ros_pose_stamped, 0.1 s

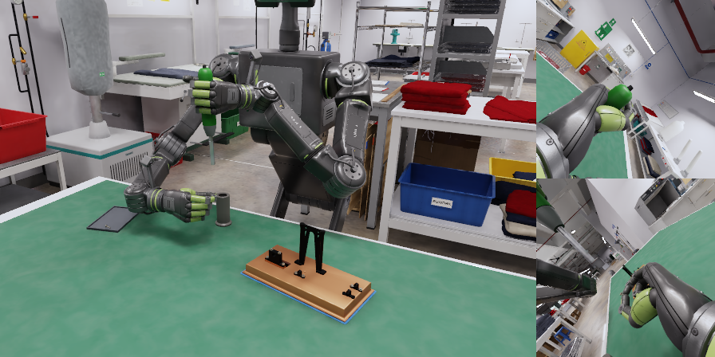R 442 2 129, -69 72 -5, 71 69 16, 0, tips 17 38 106, 19 51 108, 7 43 71, -10 41 63, -21 40 57. L 482 -64 408, 48 -87 6, -86 -49 -13, 0, tips 35 -63 103, 20 -36 70, 5 -35 70, -9 -31 65, -21 -30 63. Base. Camera 1270 567 562, -83 -42 -36, -46 89 1
right_pose: {position: {x: 0.4418, y: 0.0025, z: 0.1294}, orientation: {x: -0.229, y: -0.688, z: -0.321, w: 0.609}}
right_gripper: {position: 0.0000}
right_thumb: {thumb_x: 0.0174, thumb_y: 0.0380, thumb_z: 0.1060}
right_index: {index_x: 0.0192, index_y: 0.0513, index_z: 0.1077}
right_middle: {middle_x: 0.0067, middle_y: 0.0432, middle_z: 0.0710}
right_ring: {ring_x: -0.0096, ring_y: 0.0409, ring_z: 0.0628}
right_little: {little_x: -0.0213, little_y: 0.0397, little_z: 0.0570}
left_pose: {position: {x: 0.4818, y: -0.0642, z: 0.4077}, orientation: {x: 0.569, y: -0.385, z: 0.649, w: 0.328}}
left_gripper: {position: 0.0000}
left_thumb: {thumb_x: 0.0354, thumb_y: -0.0632, thumb_z: 0.1028}
left_index: {index_x: 0.0196, index_y: -0.0360, index_z: 0.0698}
left_middle: {middle_x: 0.0051, middle_y: -0.0347, middle_z: 0.0696}
left_ring: {ring_x: -0.0093, ring_y: -0.0308, ring_z: 0.0650}
left_little: {little_x: -0.0214, little_y: -0.0296, little_z: 0.0632}
base: {forward: 0.0000, left: 0.0000, turn_left: 0.000}

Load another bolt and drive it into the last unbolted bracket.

right_pose: {position: {x: 0.4441, y: 0.0025, z: 0.1336}, orientation: {x: -0.266, y: -0.632, z: -0.349, w: 0.639}}
right_thumb: {thumb_x: 0.0179, thumb_y: 0.0387, thumb_z: 0.1058}
right_index: {index_x: 0.0197, index_y: 0.0497, index_z: 0.1065}
right_middle: {middle_x: 0.0067, middle_y: 0.0433, middle_z: 0.0708}
right_little: {little_x: -0.0211, little_y: 0.0397, little_z: 0.0571}
left_pose: {position: {x: 0.4820, y: -0.0642, z: 0.4079}, orientation: {x: 0.570, y: -0.385, z: 0.647, w: 0.327}}
left_thumb: {thumb_x: 0.0343, thumb_y: -0.0655, thumb_z: 0.1012}
left_index: {index_x: 0.0199, index_y: -0.0440, index_z: 0.0558}
left_middle: {middle_x: 0.0053, middle_y: -0.0465, middle_z: 0.0595}
left_ring: {ring_x: -0.0102, ring_y: -0.0428, ring_z: 0.0531}
left_little: {little_x: -0.0214, little_y: -0.0394, little_z: 0.0481}
base: {forward: 0.0000, left: -0.0001, turn_left: 0.000}
